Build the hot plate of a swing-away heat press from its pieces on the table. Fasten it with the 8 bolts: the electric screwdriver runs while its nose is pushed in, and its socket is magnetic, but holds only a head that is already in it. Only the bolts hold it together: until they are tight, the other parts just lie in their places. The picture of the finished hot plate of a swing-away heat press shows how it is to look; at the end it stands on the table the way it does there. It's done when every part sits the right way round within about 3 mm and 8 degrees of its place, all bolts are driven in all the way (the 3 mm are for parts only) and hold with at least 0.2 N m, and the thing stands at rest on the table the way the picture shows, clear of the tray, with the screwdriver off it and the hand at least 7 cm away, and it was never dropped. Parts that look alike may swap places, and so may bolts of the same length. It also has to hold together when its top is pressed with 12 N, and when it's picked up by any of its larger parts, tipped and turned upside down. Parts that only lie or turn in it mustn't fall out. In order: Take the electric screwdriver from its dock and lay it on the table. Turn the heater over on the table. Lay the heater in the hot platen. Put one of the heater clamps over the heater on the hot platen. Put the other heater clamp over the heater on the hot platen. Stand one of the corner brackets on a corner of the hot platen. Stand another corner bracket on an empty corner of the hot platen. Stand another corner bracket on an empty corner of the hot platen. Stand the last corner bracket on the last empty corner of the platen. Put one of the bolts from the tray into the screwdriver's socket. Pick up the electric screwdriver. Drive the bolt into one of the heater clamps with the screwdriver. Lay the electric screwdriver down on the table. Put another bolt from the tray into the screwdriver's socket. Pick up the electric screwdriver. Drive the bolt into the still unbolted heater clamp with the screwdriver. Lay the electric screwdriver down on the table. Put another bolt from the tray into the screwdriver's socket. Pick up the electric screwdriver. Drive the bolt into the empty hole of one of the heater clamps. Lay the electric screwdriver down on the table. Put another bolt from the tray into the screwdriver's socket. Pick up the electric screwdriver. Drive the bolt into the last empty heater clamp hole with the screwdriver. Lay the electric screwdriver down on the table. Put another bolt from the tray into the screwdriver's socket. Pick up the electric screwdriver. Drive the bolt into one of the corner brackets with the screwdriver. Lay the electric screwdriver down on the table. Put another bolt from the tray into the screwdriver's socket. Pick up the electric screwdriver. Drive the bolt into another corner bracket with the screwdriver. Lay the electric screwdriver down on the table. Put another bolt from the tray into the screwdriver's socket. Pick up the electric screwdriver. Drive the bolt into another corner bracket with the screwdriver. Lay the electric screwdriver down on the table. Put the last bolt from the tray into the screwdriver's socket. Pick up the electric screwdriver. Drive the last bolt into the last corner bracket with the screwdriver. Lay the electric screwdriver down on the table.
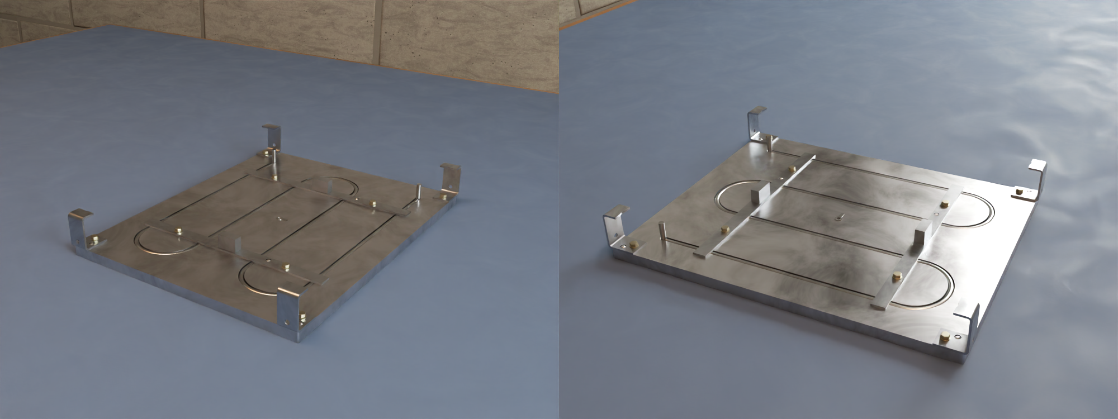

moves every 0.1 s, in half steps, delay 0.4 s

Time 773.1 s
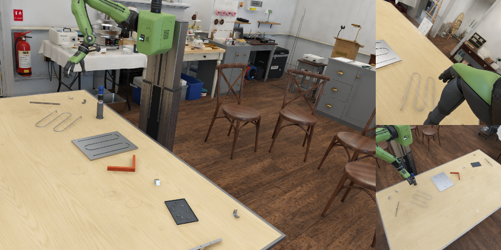C524 R358658734500600500446500416096t515488623i521606624m504606625r487607622e344547780

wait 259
Ri501500500m501500500r500484501
Ri502500500r500456492
Ri502500500m502500500r502438465
Rr503453448
Rr502480458
hold
Rr500501492
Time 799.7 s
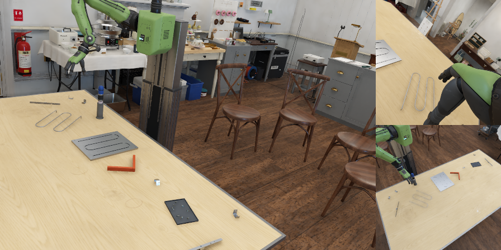C524 R358658734500600500446500416096t515488623i523605624m505606625r487573618e344547780

hold
hold
hold
hold
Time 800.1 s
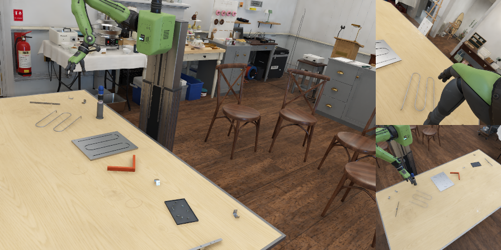C524 R358658734500600500446500416096t515488623i523606624m506606625r490540569e344547780

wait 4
R500494500
R500484500e500484500
R500470500e500470500
R500456500e500456500
R500444500e500444500
R500436500e500436500
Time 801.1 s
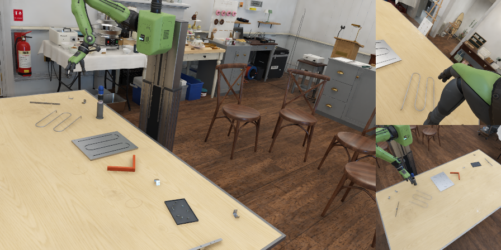C524 R358657734500600500446500416096t515488623i523606624m506606625r490541566e344546780

R500430502e500428498
R499428504e499422496
R497428506e497418493
R495432505e498418489
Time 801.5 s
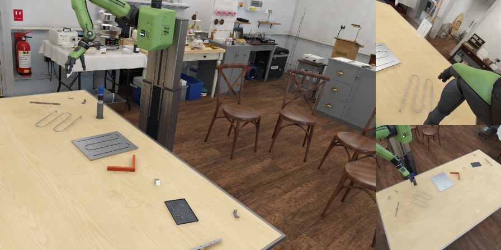C524 R358649733499600499446499416096t515488623i523606624m506606625r490541566e344538781

R493438507e496420487
R494448509e496428485
R494462509e496442485
Re496460485
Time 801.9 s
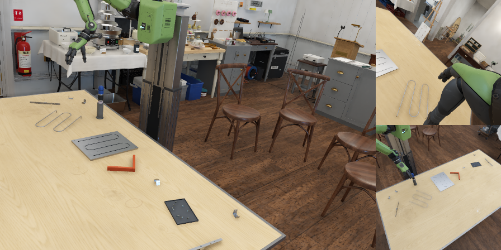C524 R359636733497600497446496416096t515488623i523606624m506606625r490541566e344527782

Re498476489
R497498504
hold
hold
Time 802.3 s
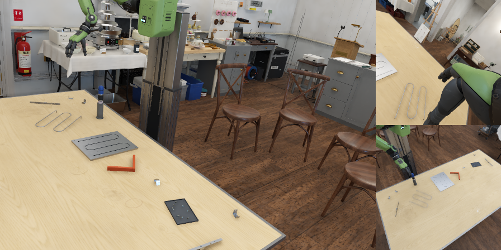C524 R358626733497600497446496416096t515488623i523606624m506606625r490541566e344517782

hold
hold
hold
R500500500502498500500
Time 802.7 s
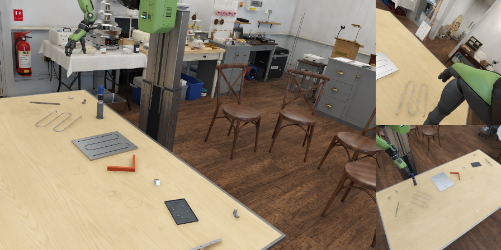C524 R358625734500600500446500416096t515488623i523606624m506606625r490541566e344515781

R498502502502496502500
R495504505504494503500
R493506507504492503500
R492508509504490503500
R490508509505486505500
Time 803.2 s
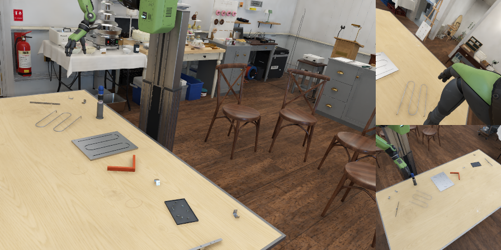C524 R358625734499600500446500416096t515488623i523606624m506606625r490541566e344514781

R488510510505484507500
R486512512507482507500
R485514516507480507500
R485516518507478507500
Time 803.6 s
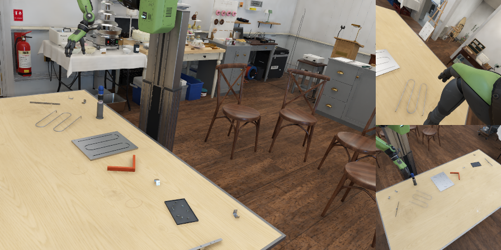C524 R356627735497600502451501413096t515488623i523606624m506606625r490541566e343516784

R482516519507476509500
R479518519507476509500
R476520520505474509500
R476522522504472511500
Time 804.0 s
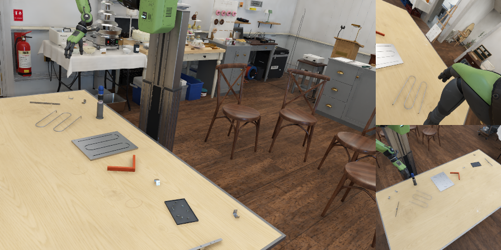C524 R353629738492599506463502407096t515488623i523606624m506606625r490541566e342519790

R474524524502470511500
R471526527502470511500
R467528529498470512500
R464530530496472513500
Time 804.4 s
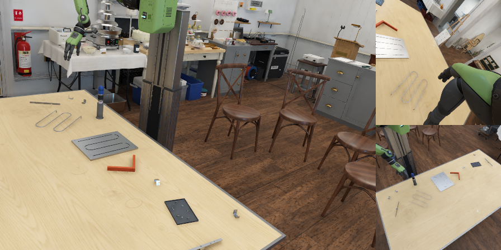C524 R349633742484598507480504402096t515488623i523606624m506606625r490541566e341525800

R464534532492472513500
R466536535489472514500
R469540537487474516500
R473542538485476518500
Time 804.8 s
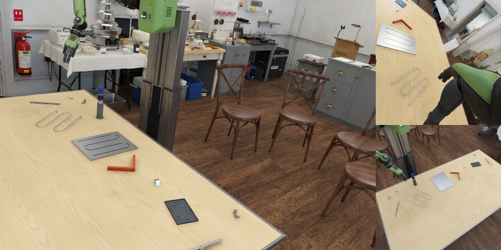C524 R342638747475597504501504400096t515488623i523606624m506606625r490541566e342534814

R479544539485478518500
R487546540482480519500
R493550539482480523500
R501552539481482525500
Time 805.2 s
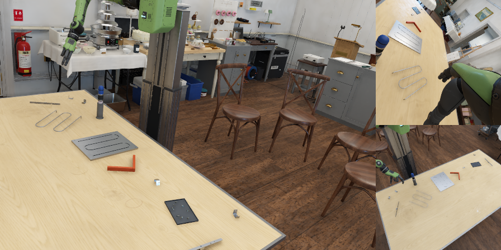C524 R335646754466593491520498402096t515488623i523606624m506606625r490541566e348548831

R512552539481484525500
R518552536479486527500
R527552533479488529500
R535550530480492531500
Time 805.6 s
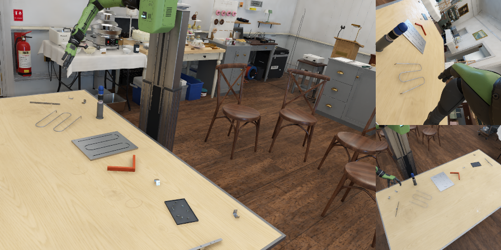C524 R331655761456586474536490407096t515488623i523606624m506606625r490541566e360565845

R542550526482494531500
R549548521484496532500
R554544515484498532500
R557540512484500532500
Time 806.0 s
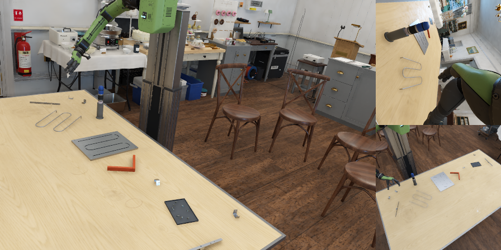C524 R334665768444571457548485413096t515488623i523606624m506606625r490541566e377582851

R561536509487502530500
R564532505489504529500
R565528501489506527500
R563524499491506527500
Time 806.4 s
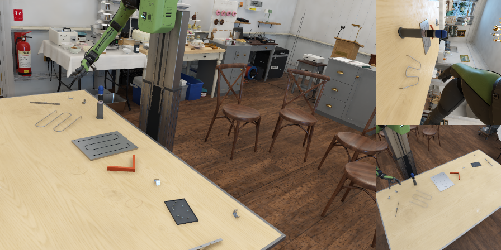C524 R344674773431550447554486417096t515488623i523606624m506606625r490541566e395597852

R562520496492508525500
R560516494494508523500
R556512493495508519500
R552510493495508517500
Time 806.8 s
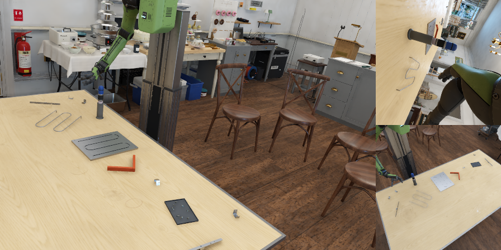C524 R356681774421530446554490416096t515488623i523606624m506606625r490541566e411607847

R546506492497508516500
R540504491498506514500
R534502494498506512500
R527502495498504510500
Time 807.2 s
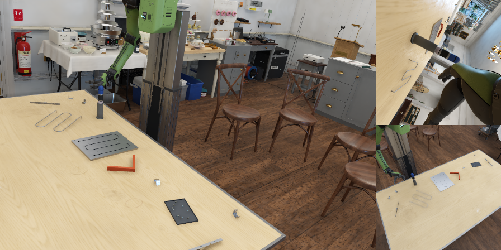C524 R369684773415513449550495414096t515488623i523606624m506606625r490541566e423613841

R521502496499504506500
R513500496499502504500
R506500499
hold
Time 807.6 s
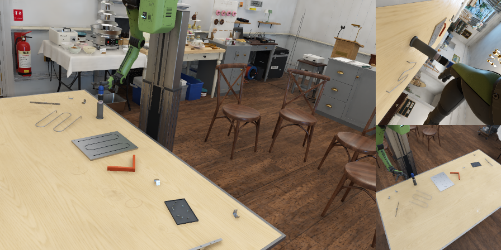C524 R378684771411503454546498411096t515488623i523606624m506606625r490541566e431615837

hold
R500500500
hold
hold
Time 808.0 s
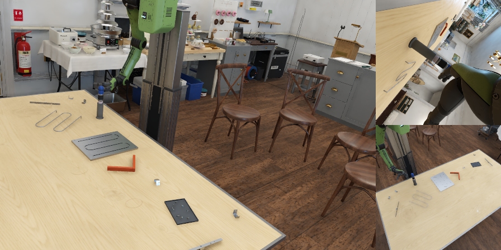C524 R381684770411499455545500411096t515488623i523606624m506606625r490541566e434616835

B499500502
R499498496 B494500511
R498494489 B487500526
R497490481500500500500 B479499543
R500488478 B472499556
R500488476500502500500 B466498565
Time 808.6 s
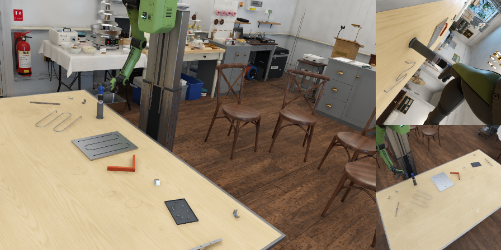C524 R381685770411499455545500411096t515488623i523606624m506606625r490541566e434616835

R501492480 B463498572
R501492484 B462497576
R500496490500500498500 B462497574
R499498496 B464498569
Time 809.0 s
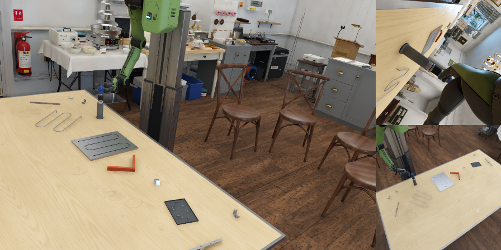C524 R388683763417500444556500417096t515488623i523606624m506606625r490541566e433616838

R497502504 B468498561
R496504510 B474498552
R494506513 B481499538
R493508517 B489499521
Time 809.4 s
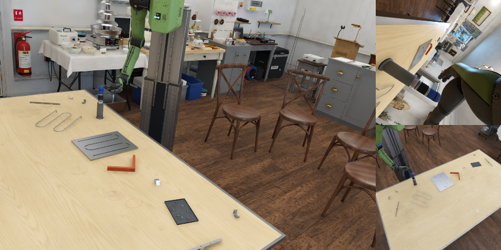C524 R402681757430500428572499430096t515488623i523606624m506606625r490541566e430616842

R490510523500498502500
R490512523
R493510517
R498506510
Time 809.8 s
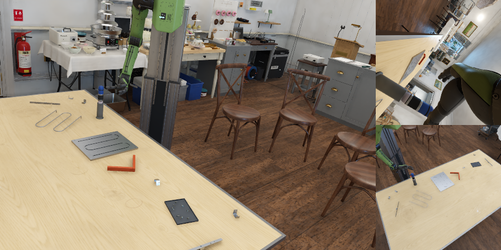C524 R410682760441500419581499441096t515488623i523606624m506606625r490541566e426616846

hold
R502500502
hold
hold
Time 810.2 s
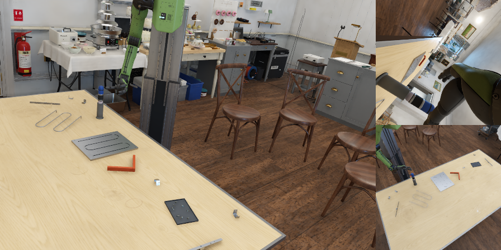C524 R408684764442500418582500442096t515488623i523606624m506606625r490541566e424616846

hold
hold
hold
hold
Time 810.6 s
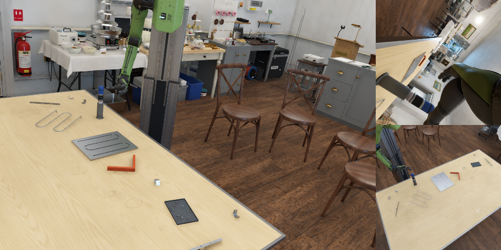C524 R408684764442500418582500442096t515488623i523606624m506606625r490541566e425616846

R500510500e500510500
R500524500e500524500
R500530500e500532500
R500524500e500526502
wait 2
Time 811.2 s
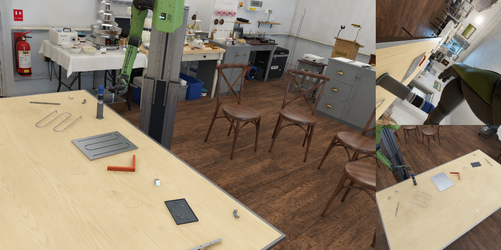C524 R408685764442500418582500442096t515488623i523606624m506606625r490541566e425617846

hold
hold
hold
hold
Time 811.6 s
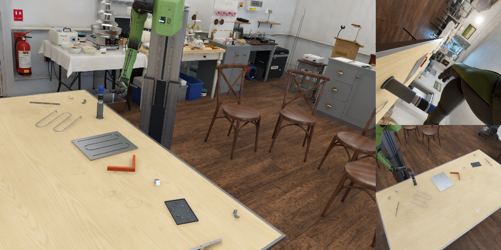C524 R408690764442500418582500442096t515488623i523606624m506606625r490541566e424622846

Rt500502501i500497501m500498500
Rt500510501i500487501m500490500
Rt500511501i500486501m500488500
Rt500514501i501489500m500488500
Rt500503501i501501500m500499500
Rt500514501i500495501m500494500r500500499
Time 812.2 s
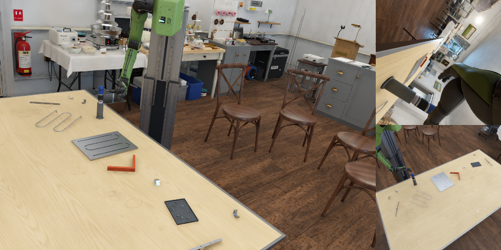C524 R408690764442500418582500442096t515489623i523604625m506605625r490541566e424621846

Rt501527498i499486500m500487499r500500497
Rt502541493i498478499m500479497
Rt500493499i500502499m500499500r500499500
Rt499479501m500507501r500500503
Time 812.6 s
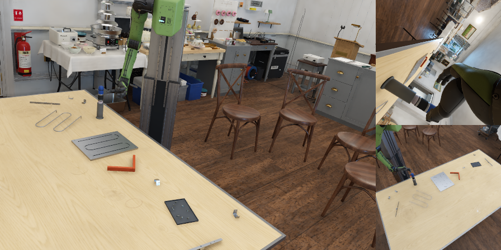C524 R408690764442500418582500442077t515502625i524592626m506594625r490541566e424621846

hold
hold
hold
hold
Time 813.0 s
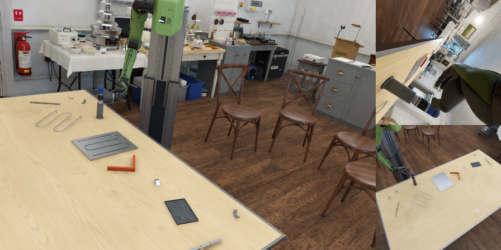C524 R408690764442500418582500442043t516523624i523580626m506581625r490540564e424621846

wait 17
R497500493
R490502486
R478502474500498500500
R468502464
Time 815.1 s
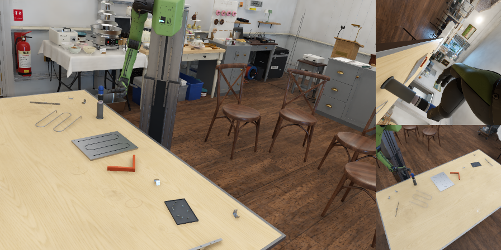C524 R408690764442500418582500442066t515507624i523587625m506587625r490541566e424621846

R466502460500498500500
R468502464500498500500
R474500471
R480500476
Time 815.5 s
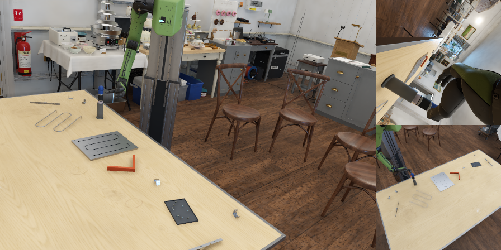C524 R405690760443499418582500443066t515507624i523587625m506587625r490541566e423622844

R487500482
R490498486500500500500
R493498491
hold
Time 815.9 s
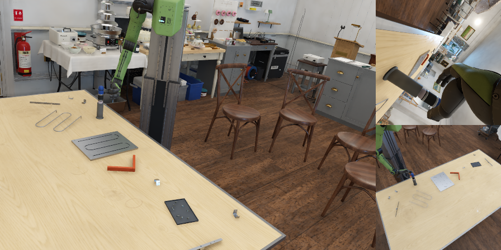C524 R399690754444499417583500444066t515507624i523587625m506587625r490541566e418624839

hold
R500500500
hold
hold
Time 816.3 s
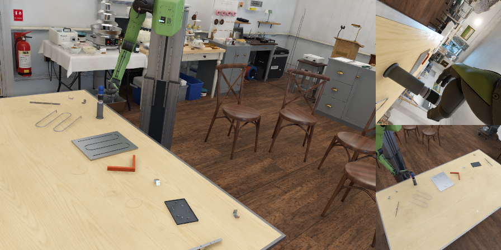C524 R397690751445499417583500445066t515507624i523587625m506587625r490541566e416624837

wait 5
Rt500502500i500498500m500498500
R499500496t500506500i500497500m500497500r500500499
R497500491t501520499i500491500m500491499r500500497
R496500485t502533494i499484499m500484497
R494500479t500496500i501500500m500500501r500499500
R490500474i500506500m500506501r500500502
R491500472r500500502
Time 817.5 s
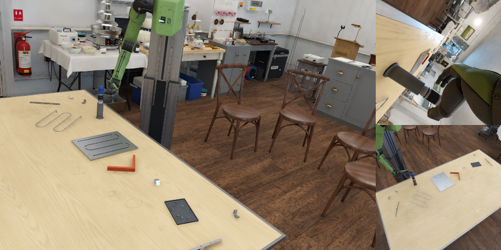C524 R397690750445499417583500445060t515510625i523585625m506585625r490541566e416625837

R492500476500502500500
R494500479
R495500483
R496500485
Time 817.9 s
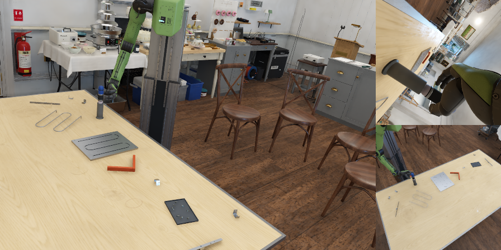C524 R395690746444499417583500444053t515514625i524582625m506582625r490540565e415626834

R497500491
hold
hold
hold
